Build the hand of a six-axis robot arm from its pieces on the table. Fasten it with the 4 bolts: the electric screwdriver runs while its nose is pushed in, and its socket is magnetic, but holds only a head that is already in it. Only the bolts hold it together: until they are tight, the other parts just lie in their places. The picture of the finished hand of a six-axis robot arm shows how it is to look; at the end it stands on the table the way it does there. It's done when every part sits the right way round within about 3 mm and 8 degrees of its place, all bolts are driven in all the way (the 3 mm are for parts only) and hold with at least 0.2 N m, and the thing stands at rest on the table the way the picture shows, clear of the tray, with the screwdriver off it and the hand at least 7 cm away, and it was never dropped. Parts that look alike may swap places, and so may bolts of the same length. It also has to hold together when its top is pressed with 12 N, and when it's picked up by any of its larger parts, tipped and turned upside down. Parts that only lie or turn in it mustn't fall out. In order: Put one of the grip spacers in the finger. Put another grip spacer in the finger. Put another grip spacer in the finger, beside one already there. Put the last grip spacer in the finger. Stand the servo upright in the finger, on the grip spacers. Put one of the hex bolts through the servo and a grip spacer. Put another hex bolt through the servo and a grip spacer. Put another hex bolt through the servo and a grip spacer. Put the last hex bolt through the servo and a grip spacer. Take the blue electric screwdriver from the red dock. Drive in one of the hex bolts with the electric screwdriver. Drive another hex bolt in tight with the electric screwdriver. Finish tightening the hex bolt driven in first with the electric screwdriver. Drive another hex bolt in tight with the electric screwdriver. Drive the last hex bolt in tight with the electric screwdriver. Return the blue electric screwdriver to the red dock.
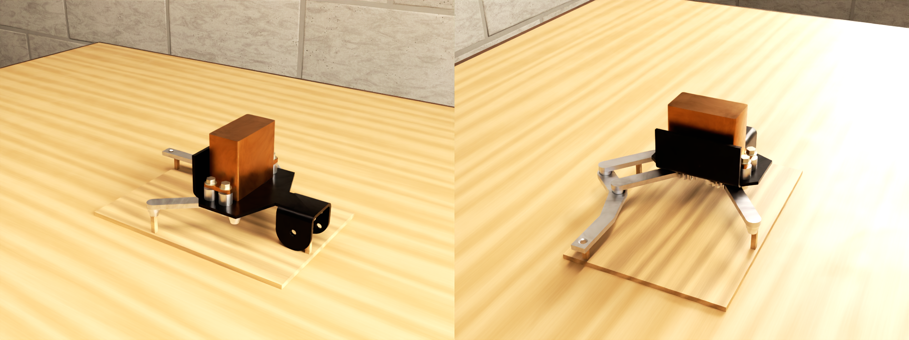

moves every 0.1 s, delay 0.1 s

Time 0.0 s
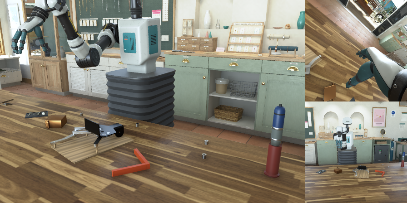C515 R376520535500600500446500416096t515488623i521606624m504606625r487607622l472604602e421535588

R502498500
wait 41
Rm500499500
Ri498500500m500485500r500492501l500499501
Ri496500500m500453485r500462496l502480507
Ri495500500m501445465r502437471l505448498
Rm502457453r502445450l507437472
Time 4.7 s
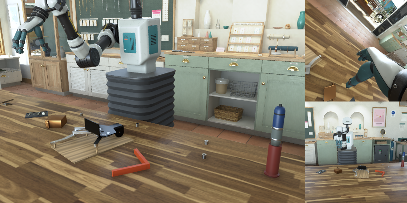C515 R376520535500600500446500416081t515488623i518606624m504562612r487568617l474582609e421535588

Ri498500500m502481463r502472451l505457452
Rr501495472l503484462
Rl500501482
Rr500501497l500501495
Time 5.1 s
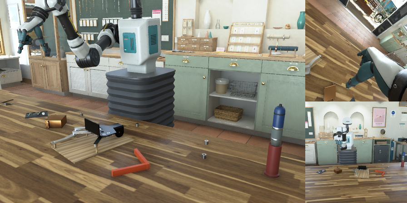C515 R376520535500600500446500416072t515488623i516605624m506544575r490540568l479538563e421535588

Rr500500498l500501497
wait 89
R501499501t500501500i500499500
R498504503t500512501i499489501
R493511507499501500500
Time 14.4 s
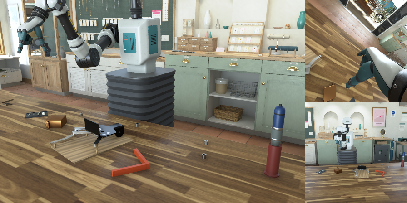C515 R376521535500600500446500416070t515489623i516604624m506543575r490540566l478539560e420535588

R486520512498503499500t500513500i500485496
R481527517498504498500t500511494i500486489
R479533520498504498500t500513487i501485483
R479534521498504498500t501512484i501489487
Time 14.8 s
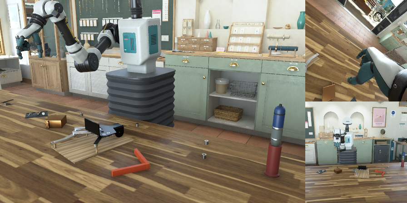C515 R369531540502600498442500418043t515506622i515583618m506543575r490540566l478539560e416546595

R481534523498503499500t501510487i502490493
R482533524499503500500t501512493i501491498
R482535528499503500500t501510498i501495500
R482535531t500504499i500496500
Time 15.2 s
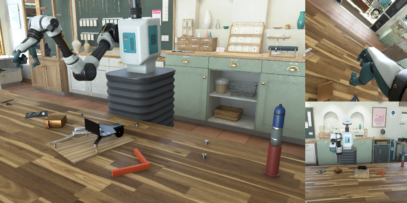C515 R360546550503600495439499421022t517520607i517571608m506543575r490540566l478539560e410559607

R484535533500502500500
R488533533500501501500t500499500
R494530533t500501500
R497528535500499502500t500499500i500499500
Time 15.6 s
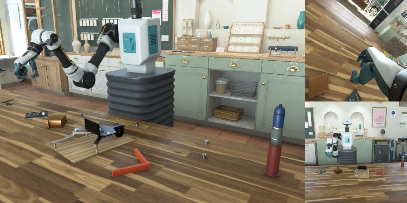C515 R354561563503600495437498422018t517523606i517568608m506543575r490540566l478539560e405572626

R501526536501498502500t500502499i500497499m500500498r500500498l501500498
R504525537502497502500t500503499i500496498m500500497r500500497l501500497
R508521535503495501500m500500497
R512518533503494500500t501501501i500502501m500500501r500500502l500500501
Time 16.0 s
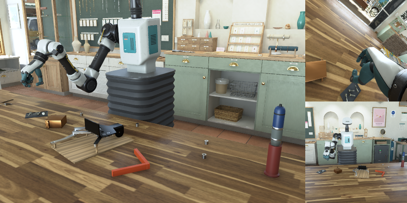C515 R354573579500600497440497420014t517525605i518565607m506543572r490540564l479539558e402580648

R512514528503495500500r500500502
R509510521502496500500t500500501r500500502
R506506512
Rm500500501
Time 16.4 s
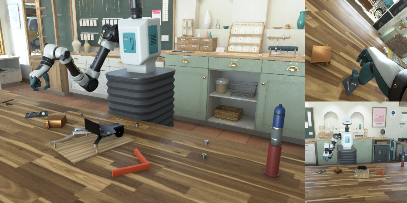C515 R357578590500600500446500416015t517526607i517568608m506543574r490540566l479539560e400580665

hold
hold
hold
hold
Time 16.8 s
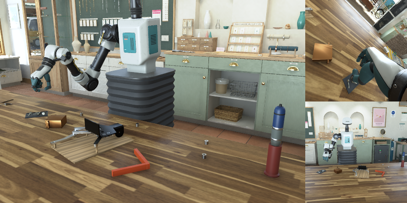C515 R358579590500600500446500416015t517526607i517568608m506543574r490540566l479539560e400580665

hold
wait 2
B495505500
B486513500
B477522500
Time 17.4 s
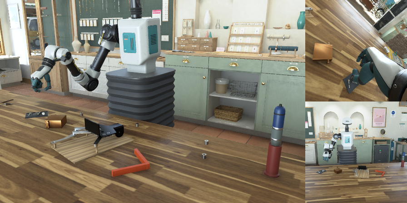C515 R359580591501600500446501416015t517526607i517568608m506543574r490540566l479539560e404580666

B469530501
B463535501
B459538501
B459538500
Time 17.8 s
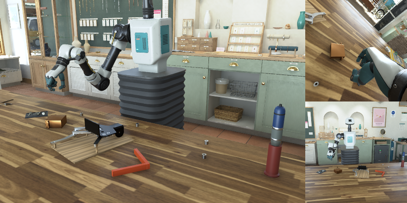C515 R381579596500600500446500416015t517526607i517568608m506543574r490540566l479539560e424580670

B462536500
B467532501
B474526501
B483517500
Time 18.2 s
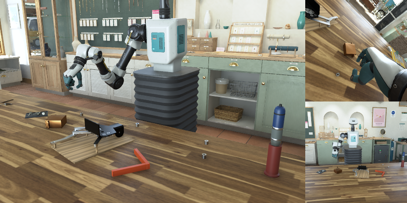C515 R401578600500600500446500416015t517526607i517568608m506543574r490540566l479539560e442580675

B491508500
hold
hold
hold
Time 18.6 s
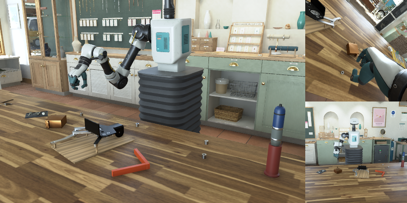C515 R402579601500600500446500416015t517526607i517568608m506543574r490540566l479539560e445580676

hold
hold
hold
hold
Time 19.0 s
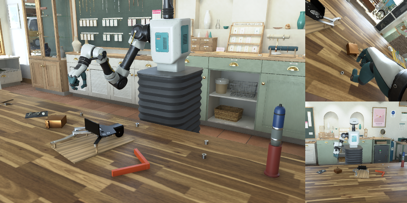C515 R403579601500600500446500416015t517526607i517568608m506543574r490540566l479539560e445580676

hold
hold
hold
hold
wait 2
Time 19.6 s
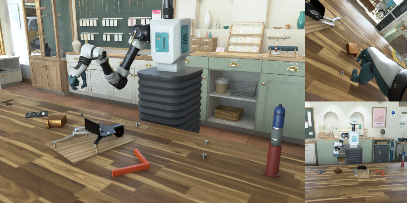C515 R403579601500600500446500416015t517526607i517568608m506543574r490540566l479539560e445580676

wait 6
R501501500
R501510500
R501521500
R501533501
R502539501
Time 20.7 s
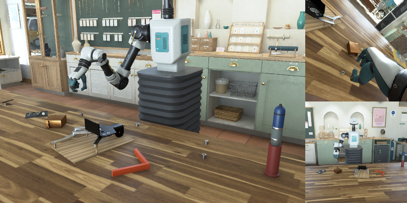C515 R402585601500600500446500416015t517526607i517568608m506543574r490540566l479539560e449582679

R502543503
R501541504
R500537505
R500533504
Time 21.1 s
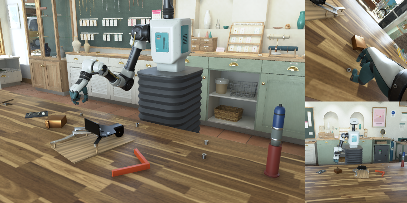C515 R402603602500600500446500416015t517526607i517568608m506543574r490540566l479539560e457585684

R500527502
R500520500
R501514500
R501510500
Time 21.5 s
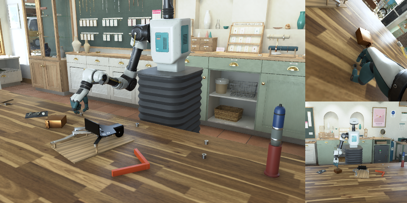C515 R402614603500600500446500416015t517526607i517568608m506543574r490540566l479539560e461586685

hold
R501500500
hold
hold
hold
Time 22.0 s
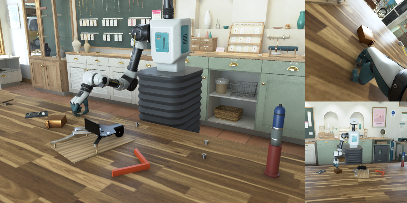C515 R402617603500600500446500416015t517526607i517568608m506543574r490540566l479539560e461586686

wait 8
Rt500505500i500495500
hold
Rt501504500i501495500
Rt501502500i501495500
Ri501495500
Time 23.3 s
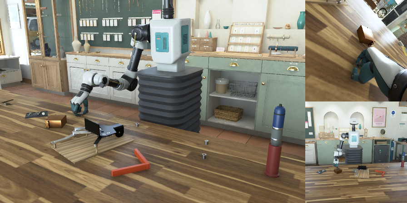C515 R402617603500600500446500416007t518531607i518562608m506543574r490540566l479539560e461586686

Rt500502500i500495500
Rt500501500i500499500
Rt500501498i500498498m500500499r500500499l500500499
Rt500502498i500497498m500500497r500500497l501500497
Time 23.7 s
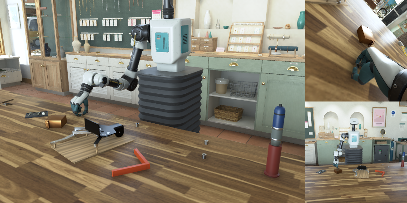C515 R402616603500600500446500416005t518531607i518560608m506543574r490540566l479539560e461586686

hold
Rt500503499i501495499m500500497r500500497
Ri501495498m500500497r500500497l500500498
Rt500503499m500500497l500500498
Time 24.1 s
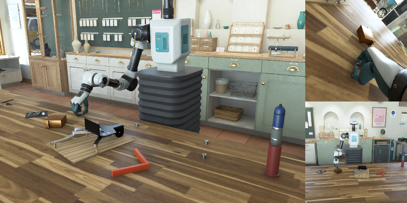C515 R402617603500600500446500416004t518532606i518559608m506543571r490540562l479539556e461586686

Rm500500497r500500497l500500498
Rm500500497l501501498
Rm500500497r500501498l501501498
Rm500500497l500501498
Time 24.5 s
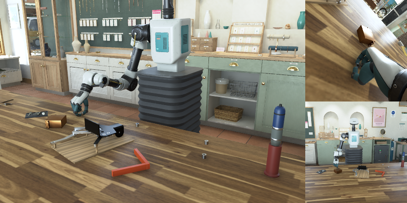C515 R402616603500600500446500416004t518533606i518559608m506543567r490540559l479540554e461586686

Rm500501498r500501499
Rr500501499l500501499
hold
Rr500501499
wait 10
R501498500
R501490500
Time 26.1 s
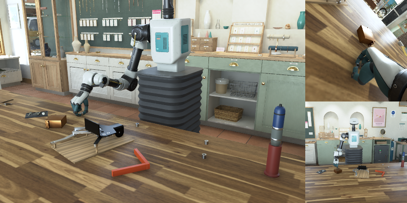C515 R402616603500600500446500416004t518533606i518559608m506544565r490542557l479541552e461586686

R501480500500501500500
R498471497500503500500
R495468495500505500500
R491474491500510500500
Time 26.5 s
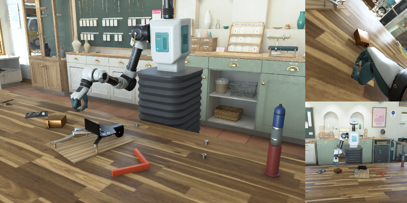C515 R401607602500600500443500418004t518533606i518559608m506544565r490542557l479541552e458585683

R488482487500515500500
R487486484500518500500
R486486484501519500500t500502499
R485487486501519501500
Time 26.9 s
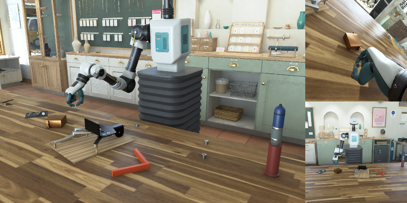C515 R395600596501600500424500435004t518533606i518559608m506544565r490542557l479541552e458586669

R485488488500519501500
R486488488500519500500
R486487487500519500500
R487487486500519501500
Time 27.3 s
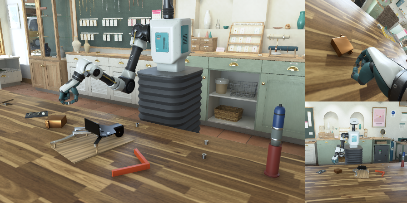C515 R389596591501600500409501458004t518533606i518559608m506544565r490542557l479541552e458583655

R487488487501518501500
R487488487501518501500
R486488488500519501500
R485488487500519500500
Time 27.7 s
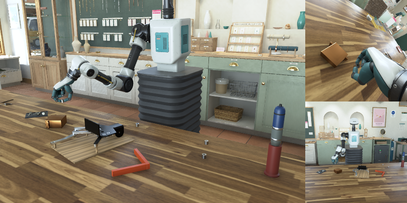C515 R382591585500600500401500484004t518533606i518559608m506544565r490542557l479541552e456578642

R484488487500519500500
R485488486500519501500
R486487485500519501500
R486486485500519500500
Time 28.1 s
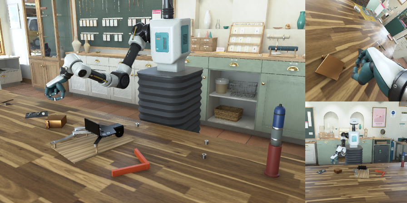C515 R376587579500600500401500512004t518533606i518559608m506544565r490542557l479541552e451569631

R486486486500518500500
R488487488500517500500
R489488489500515501500
R492490492500512501500
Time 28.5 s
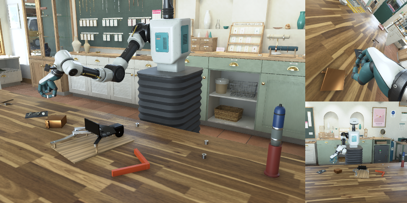C515 R370582574500600500407500536004t518533606i518559608m506544565r490542557l479541552e446557621

R495493495500508500500
R498496498500504500500
R500497500
hold
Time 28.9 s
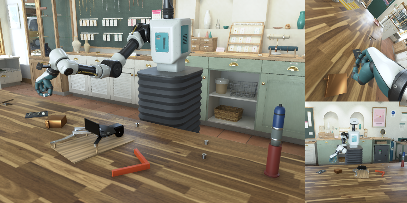C515 R368581572500600500410500543004t518533606i518559608m506544565r490542557l479541552e444552618

hold
hold
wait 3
B500504503
B499514512
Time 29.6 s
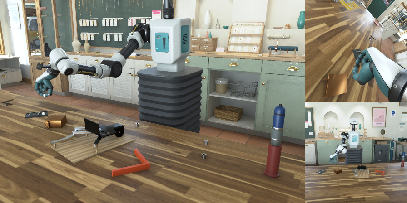C515 R368581572500600500410500543004t518533606i518559608m506544565r490542557l479541552e445552618

B497528525
B495542537
B493552545
B493556549
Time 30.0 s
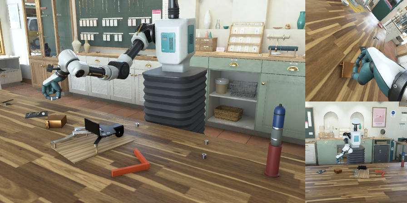C515 R392581549500600500406500534004t518533606i518559608m506544565r490542557l479541552e465553603

B493556549
B493552545
B495542537
B497529526
